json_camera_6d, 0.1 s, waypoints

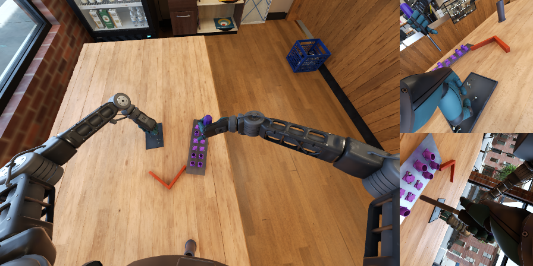R -9 -53 584, -68 -50 55, -70 65 -28, 0, tips 66 95 79, 21 30 72, 5 27 64, -12 29 63. L -265 4 750, -3 49 87, -94 -30 14, 3, tips 18 -34 107, 18 -60 108, 6 -43 74, -10 -40 66. Base. Head 7 66. Camera 703, 0 -41 -91
{"right": {"position": [-0.009, -0.053, 0.584], "rotation": [0.216, 0.575, 0.789, -0.705, 0.651, -0.282], "gripper": 0.000, "thumb": [0.066, 0.095, 0.079], "index": [0.021, 0.030, 0.072], "middle": [0.005, 0.027, 0.064], "ring": [-0.012, 0.029, 0.063]}, "left": {"position": [-0.265, 0.004, 0.750], "rotation": [-0.328, 0.821, -0.468, -0.944, -0.300, 0.136], "gripper": 0.003, "thumb": [0.018, -0.034, 0.107], "index": [0.018, -0.060, 0.108], "middle": [0.006, -0.043, 0.074], "ring": [-0.010, -0.040, 0.066]}, "base": [0.000, 0.000, 0.000], "head": [0.122, 1.144]}

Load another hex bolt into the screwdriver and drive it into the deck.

{"right": {"position": [-0.008, -0.054, 0.583], "rotation": [0.219, 0.590, 0.777, -0.706, 0.646, -0.292], "gripper": 0.000, "thumb": [0.064, 0.096, 0.079], "index": [0.021, 0.030, 0.067], "middle": [0.005, 0.030, 0.060], "ring": [-0.012, 0.032, 0.059]}, "left": {"position": [-0.266, 0.006, 0.751], "rotation": [-0.303, 0.829, -0.471, -0.953, -0.277, 0.125], "gripper": 0.003, "thumb": [0.018, -0.034, 0.107], "index": [0.018, -0.060, 0.108], "middle": [0.006, -0.044, 0.074], "ring": [-0.010, -0.040, 0.066]}, "base": [0.000, 0.000, 0.000], "head": [0.112, 1.144]}
